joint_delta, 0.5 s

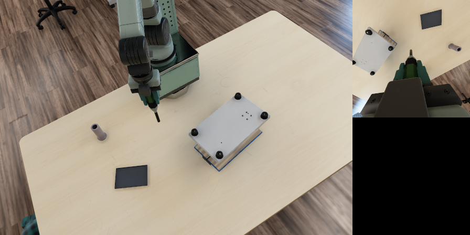R joints 40 7 13 113 -2 61 2, 335 -209 392, 0 0 -100, -47 -88 0, 31. Camera 894 -322 1084, -53 18 -83, 49 86 -13

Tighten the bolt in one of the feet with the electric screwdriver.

R380552555498474454688469
